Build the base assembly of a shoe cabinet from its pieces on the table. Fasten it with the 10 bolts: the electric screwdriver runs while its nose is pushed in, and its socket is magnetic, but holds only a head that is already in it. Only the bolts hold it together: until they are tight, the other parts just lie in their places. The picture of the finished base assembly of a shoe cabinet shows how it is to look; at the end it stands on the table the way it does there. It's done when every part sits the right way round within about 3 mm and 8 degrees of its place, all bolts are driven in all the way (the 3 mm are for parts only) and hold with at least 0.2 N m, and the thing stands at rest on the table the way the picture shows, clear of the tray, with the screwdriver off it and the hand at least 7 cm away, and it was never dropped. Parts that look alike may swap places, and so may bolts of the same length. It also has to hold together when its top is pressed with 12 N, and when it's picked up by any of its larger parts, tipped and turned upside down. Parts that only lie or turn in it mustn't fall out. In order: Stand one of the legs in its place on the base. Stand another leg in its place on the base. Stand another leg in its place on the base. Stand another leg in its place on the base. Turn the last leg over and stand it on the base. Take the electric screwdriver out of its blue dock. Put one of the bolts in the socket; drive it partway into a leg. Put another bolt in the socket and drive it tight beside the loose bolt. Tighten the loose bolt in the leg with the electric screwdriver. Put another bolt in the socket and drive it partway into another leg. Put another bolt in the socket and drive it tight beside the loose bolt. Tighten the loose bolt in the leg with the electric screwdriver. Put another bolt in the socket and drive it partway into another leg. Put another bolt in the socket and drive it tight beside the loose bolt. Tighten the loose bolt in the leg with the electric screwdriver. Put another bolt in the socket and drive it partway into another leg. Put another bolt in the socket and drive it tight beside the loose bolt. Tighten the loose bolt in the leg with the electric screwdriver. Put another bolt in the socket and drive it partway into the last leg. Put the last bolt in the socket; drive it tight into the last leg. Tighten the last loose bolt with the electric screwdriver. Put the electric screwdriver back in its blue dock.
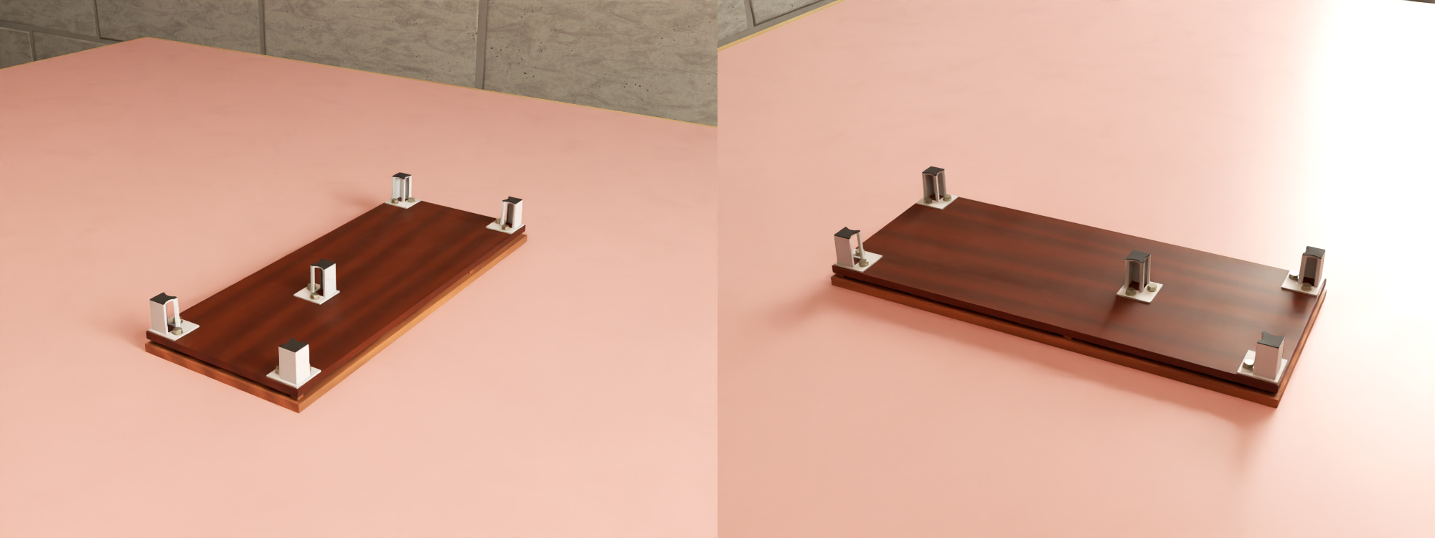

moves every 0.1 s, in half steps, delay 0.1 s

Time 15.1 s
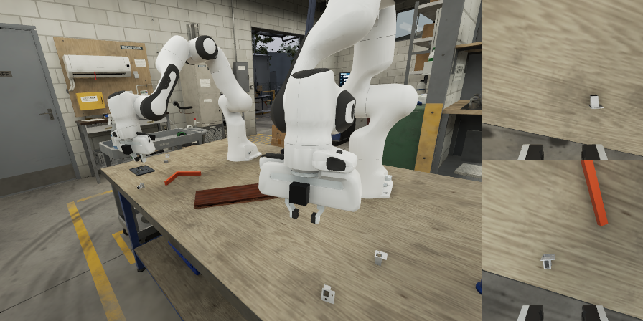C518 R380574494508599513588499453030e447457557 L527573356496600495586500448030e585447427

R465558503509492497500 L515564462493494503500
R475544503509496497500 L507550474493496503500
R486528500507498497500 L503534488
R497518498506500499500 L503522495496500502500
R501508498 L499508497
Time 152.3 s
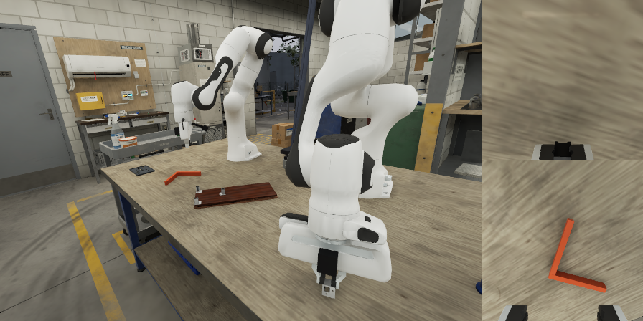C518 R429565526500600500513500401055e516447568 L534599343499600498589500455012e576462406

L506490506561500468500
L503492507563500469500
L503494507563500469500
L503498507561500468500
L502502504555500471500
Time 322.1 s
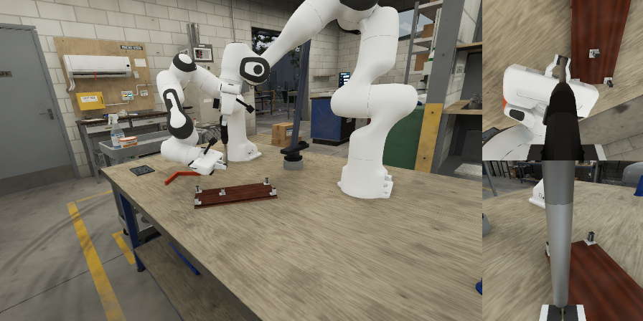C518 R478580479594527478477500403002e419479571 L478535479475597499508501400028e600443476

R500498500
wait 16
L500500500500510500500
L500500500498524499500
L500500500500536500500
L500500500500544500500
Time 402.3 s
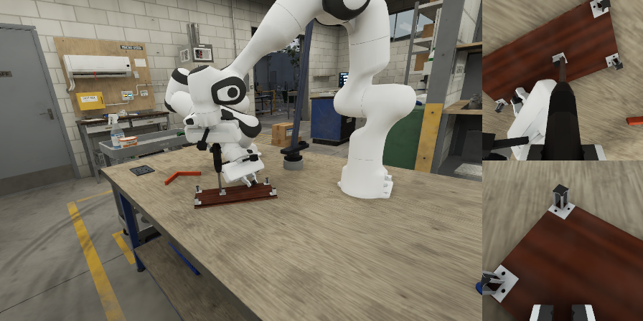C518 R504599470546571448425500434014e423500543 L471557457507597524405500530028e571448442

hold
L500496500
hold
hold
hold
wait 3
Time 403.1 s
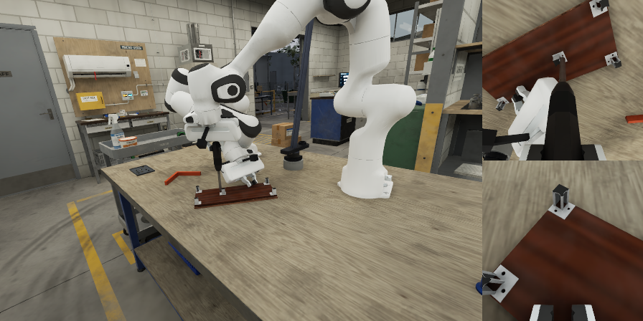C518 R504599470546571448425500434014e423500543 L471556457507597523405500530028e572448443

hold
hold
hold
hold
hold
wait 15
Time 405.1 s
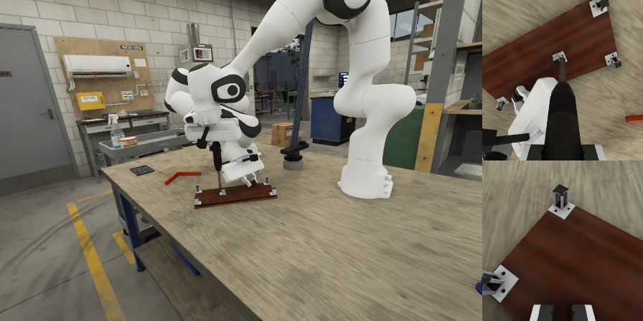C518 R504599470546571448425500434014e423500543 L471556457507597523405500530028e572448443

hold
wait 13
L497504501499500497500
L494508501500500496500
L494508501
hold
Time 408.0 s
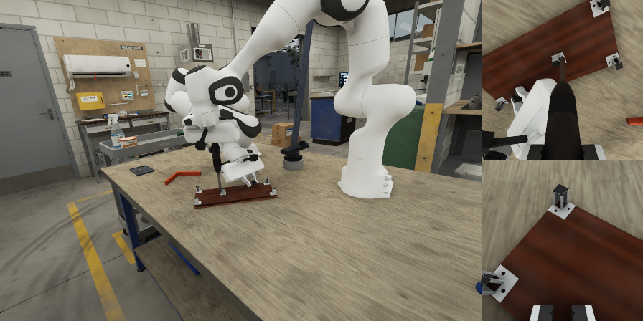C518 R504599470546571448425500434014e423500543 L471557457509597524405501530028e570449442

hold
hold
hold
hold
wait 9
L499500497501502498500
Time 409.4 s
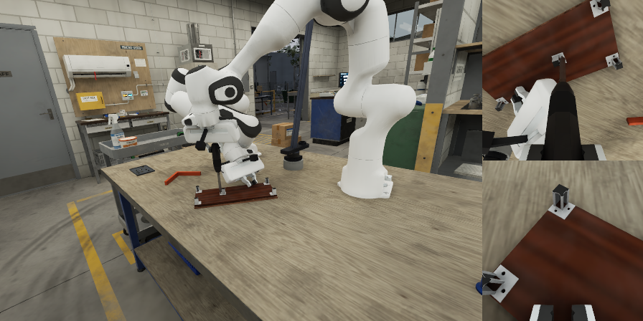C518 R504599470546571448425500434014e423500543 L471557457509597524405501530028e570449442

L499502497
L499506497
L500506500
hold
L500500500
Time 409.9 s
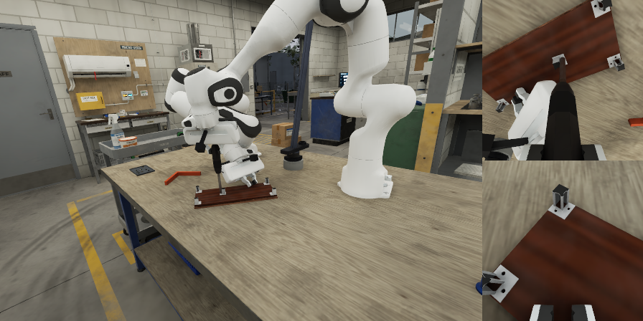C518 R504599470546571448425500434014e423500543 L471558457510597524405502531028e569450441

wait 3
L500500500
hold
L500498500
hold
hold
L499500502
hold
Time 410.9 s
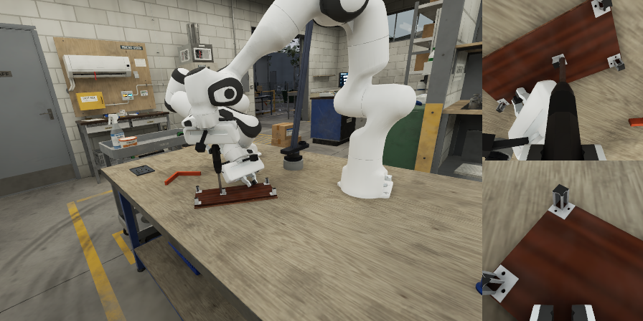C518 R504599470546571448425500434014e423500543 L471558457510597524405502531028e569450441

L500502500
L500502500502500501500
hold
hold
hold
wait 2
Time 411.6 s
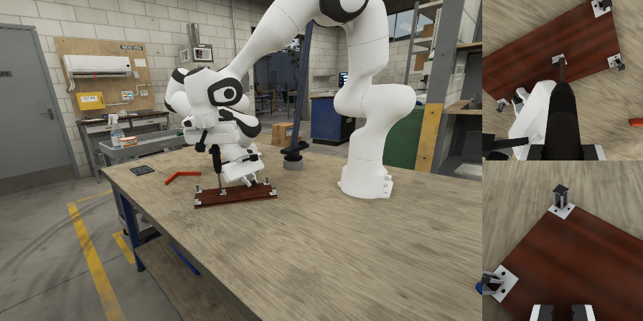C518 R504599470546571448425500434014e423500543 L471558457510597524405502531028e569450441

hold
hold
hold
hold
hold
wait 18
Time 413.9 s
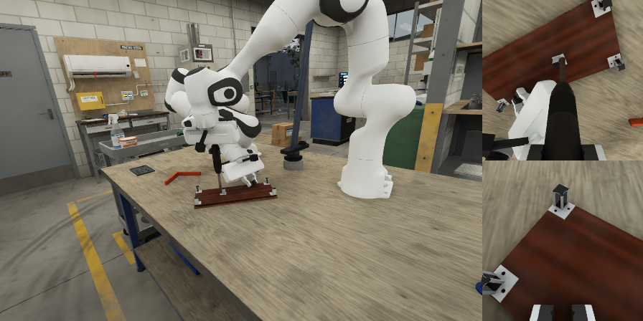C518 R504599470546571448425500434014e423500543 L471558457510597524405502531028e569450441

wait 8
L500500500
L498496499
L497492501502500504500
L497488501
L499488502
hold
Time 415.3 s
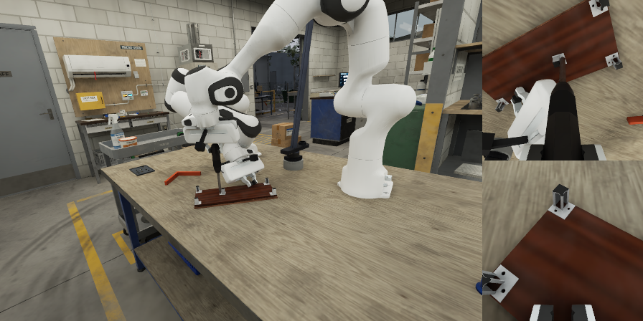C518 R504599470546571448425500434014e423500543 L470557457508597525405500531028e570449441

hold
hold
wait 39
L499498502499500502500
L502500504
L503502507497500501500
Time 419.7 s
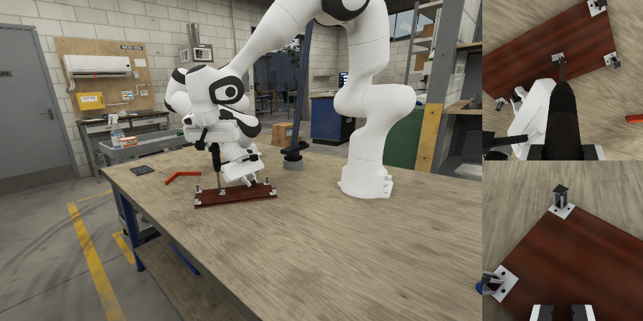C518 R504599470546571448425500434014e423500543 L470557458507597524405500531028e570449442

L503502507
hold
hold
hold
hold
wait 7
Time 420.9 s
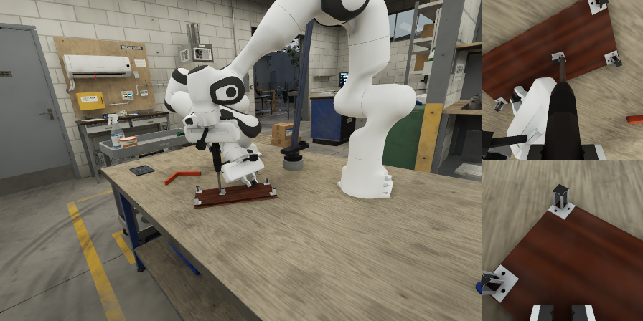C518 R504599470546571448425500434014e423500543 L471557458508597523405500531028e571449442

hold
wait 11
L498498499498500499500
L496498502497500498500
L495498504498500496500
hold
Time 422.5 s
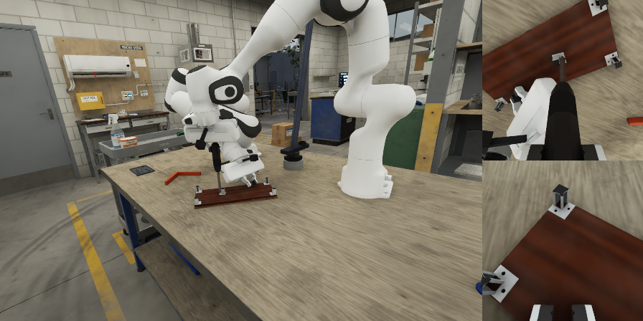C518 R504599470546571448425500434014e423500543 L470557459509597522405502531028e570449442

hold
hold
hold
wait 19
L500500500
L501502498500498500500
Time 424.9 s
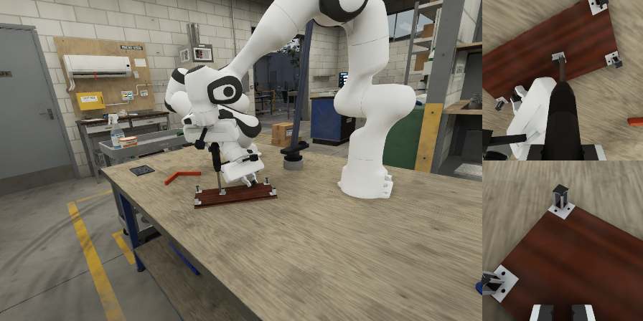C518 R504599470546571448425500434014e423500543 L470557459509597522405502531028e569449442

L501506498
L500506500
L500508500
L500504500
hold
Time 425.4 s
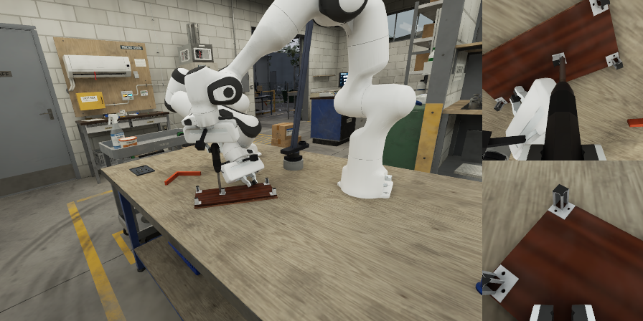C518 R504599470546571448425500434014e423500543 L470558459510597522405503530028e569449442

L501500498
hold
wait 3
L500500500
hold
hold
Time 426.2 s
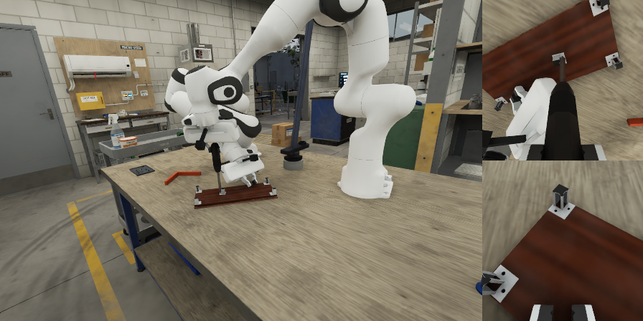C518 R504599470546571448425500434014e423500543 L470557459509597522405502530028e569449442

hold
hold
hold
hold
hold
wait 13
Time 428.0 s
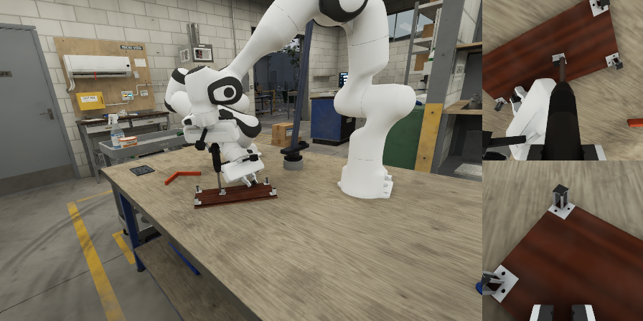C518 R504599470546571448425500434014e423500543 L470558459509597522405502530028e569449442

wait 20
L499496502502500501500
L499492502502500504500
L500488500
L500488500501500503500
L500492500
hold
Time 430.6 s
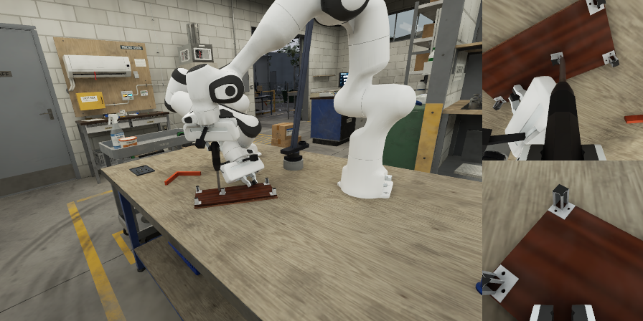C518 R504599470546571448425500434014e423500543 L470556459507597523405500530028e571448443

hold
hold
hold
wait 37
L498502499501500498500
L499506497502500497500
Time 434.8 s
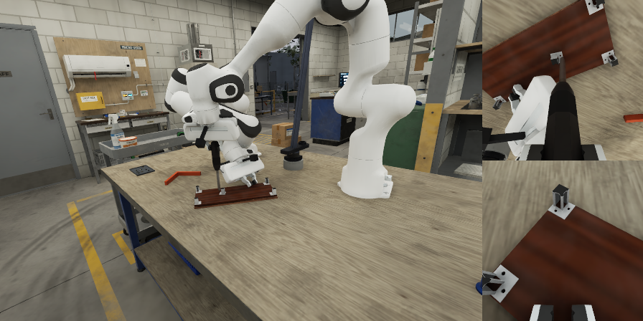C518 R504599470546571448425500434014e423500543 L470556459507597523405500530028e571448443

L501510498502500497500
L500506500501500498500
hold
hold
hold
hold
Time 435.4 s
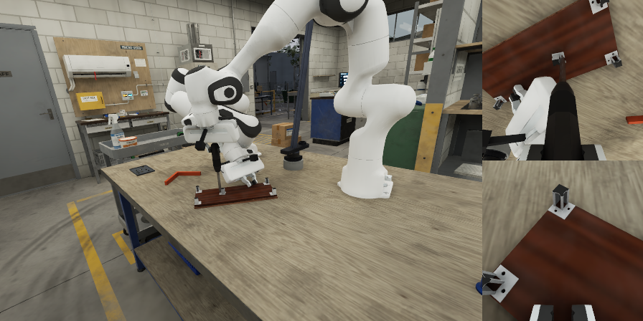C518 R504599470546571448425500434014e423500543 L470557459509597524405501530028e569449441

hold
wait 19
L500500500
L500502500
L500504500
L500502500
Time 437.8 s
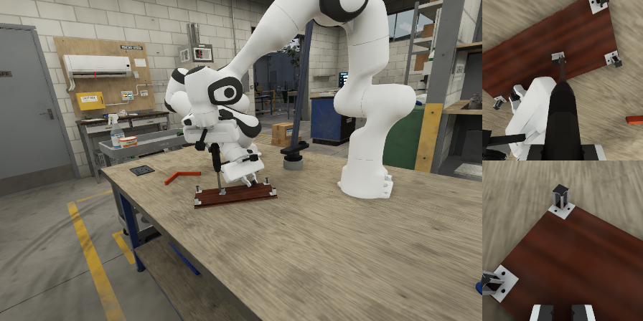C518 R504599470546571448425500434014e423500543 L470557459509597524405501530028e569449441

hold
L500500500
hold
hold
hold
hold
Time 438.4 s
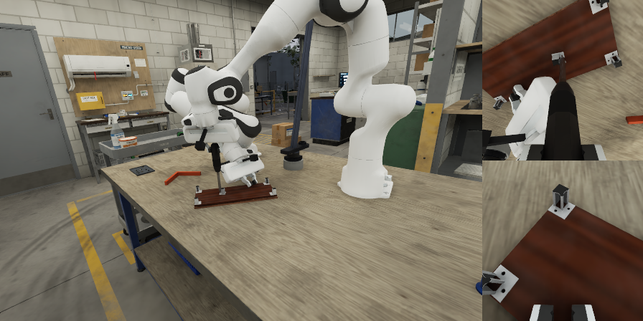C518 R504599470546571448425500434014e423500543 L470557459509597524405501530028e569449441

hold
hold
hold
hold
hold
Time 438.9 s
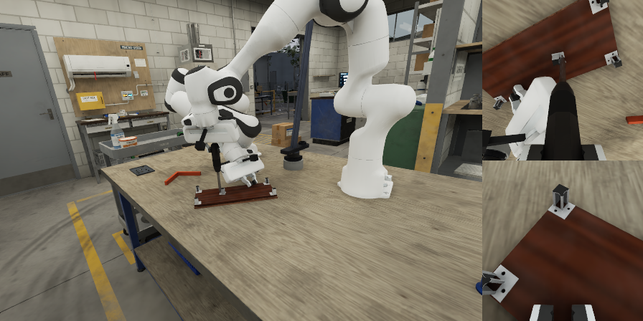C518 R504599470546571448425500434014e423500543 L470557459509597524405501530028e569449441

hold
hold
hold
hold
hold
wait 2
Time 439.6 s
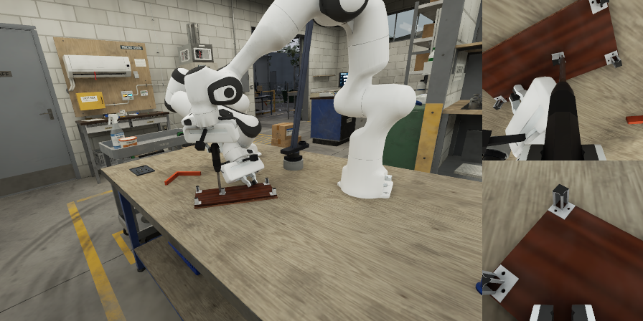C518 R504599470546571448425500434014e423500543 L470557459509597524405501530028e569449441

hold
hold
hold
hold
hold
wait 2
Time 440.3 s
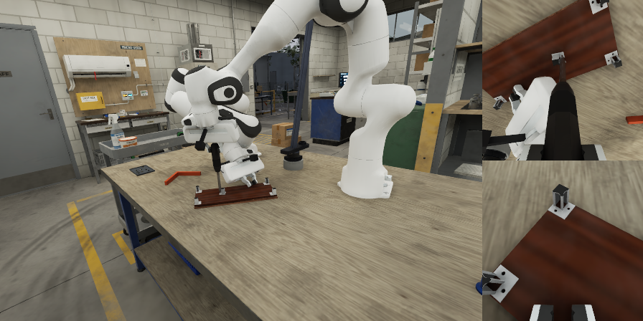C518 R504599470546571448425500434014e423500543 L470557459509597524405501530028e569449441

hold
hold
hold
hold
hold
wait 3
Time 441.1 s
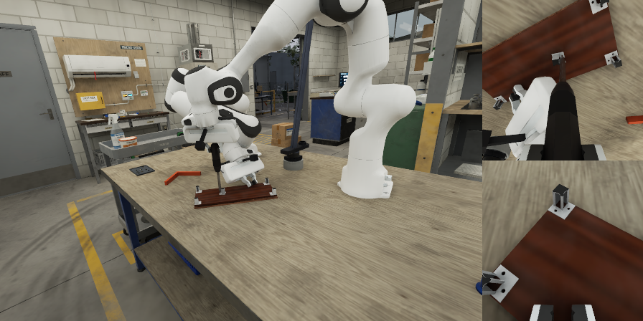C518 R504599470546571448425500434014e423500543 L470557459509597524405501530028e569449441

hold
hold
hold
hold
hold
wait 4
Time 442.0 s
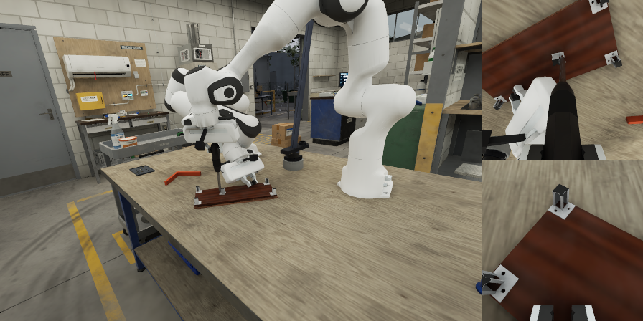C518 R504599470546571448425500434014e423500543 L470557459509597524405501530028e569449441

hold
L500498500
L500496500
L500492500499500502500
L500488500501500503500
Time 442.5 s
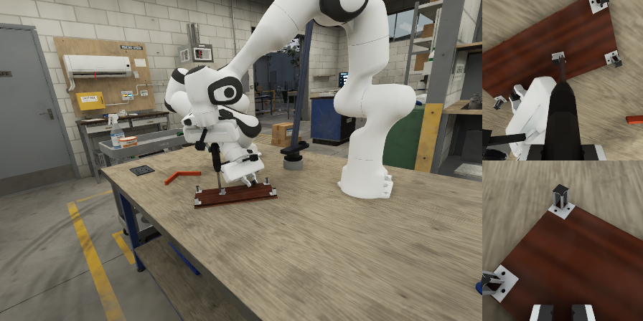C518 R504599470546571448425500434014e423500543 L470557459509597524405501530028e570449442

L500488500501500503500
L500492500
hold
hold
hold
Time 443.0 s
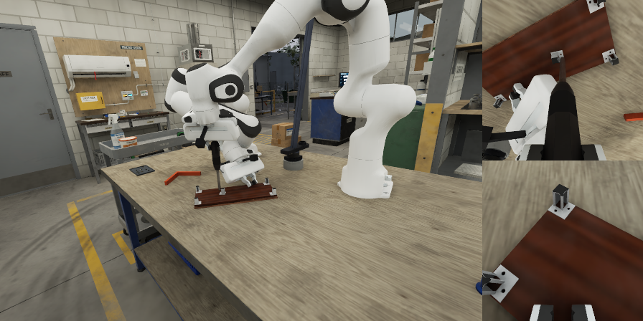C518 R504599470546571448425500434014e423500543 L470555459508597524405500530028e571448442

hold
hold
hold
hold
hold
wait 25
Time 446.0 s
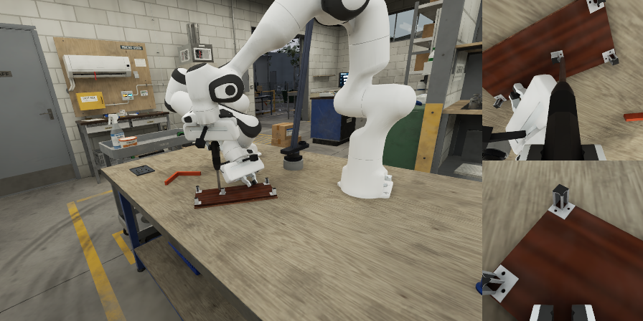C518 R504599470546571448425500434014e423500543 L470555459508597524405500530028e571448442

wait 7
L500500500
L502504501498500499500
L502510504496500500500
L502508504496500500500
hold
L502500501
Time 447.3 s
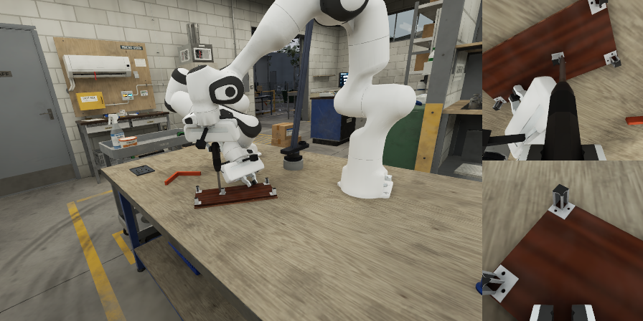C518 R504599470546571448425500434014e423500543 L470557459508597522405501530028e570449442

hold
hold
hold
hold
hold
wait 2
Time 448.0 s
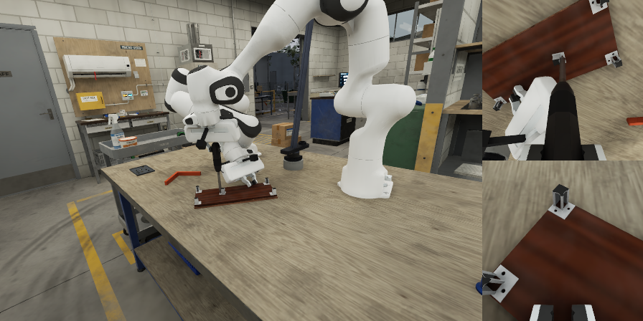C518 R504599470546571448425500434014e423500543 L471557459508597522405501530028e570449442

hold
hold
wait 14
L501500498
L501502498500498500500
L501504498
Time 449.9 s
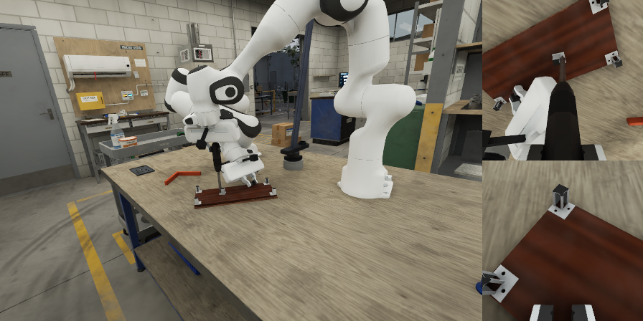C518 R504599470546571448425500434014e423500543 L471557459508597522405501530028e570449442

L500506500
hold
L500502500
hold
hold
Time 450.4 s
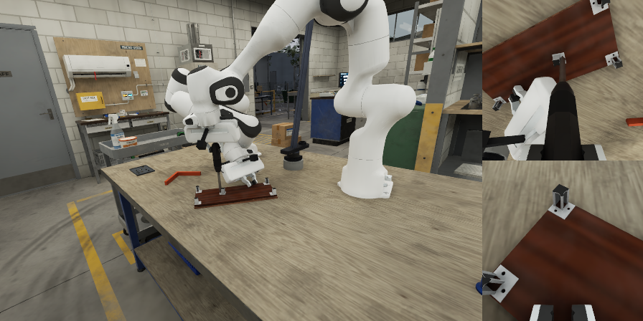C518 R504599470546572448425500434014e423500543 L471557459508597522404501529028e570449442

L500502500
L500500500
hold
hold
L500502500
hold
L500500500
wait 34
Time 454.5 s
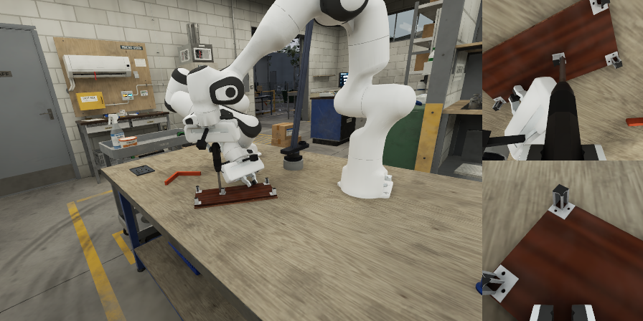C518 R504599470546572448425500434014e423500543 L471557459508597522404501529028e570449442

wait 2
L500496500502500501500
L500492500
L500490500501500503500
L500488500
hold
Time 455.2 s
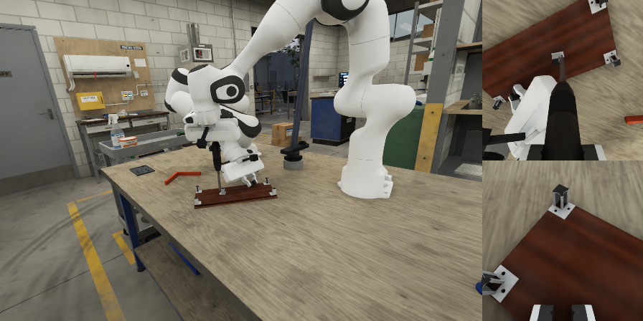C518 R504599470546571448425500434014e423500543 L471556459507597523404500529028e571448443

hold
hold
hold
hold
hold
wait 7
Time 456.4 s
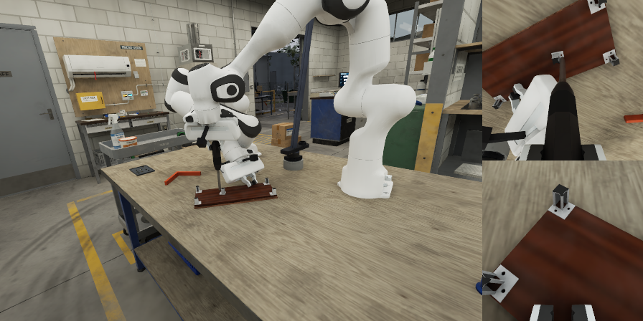C518 R504599470546572448425500434014e423500543 L471556459507597523404500529028e572448443

hold
hold
hold
hold
hold
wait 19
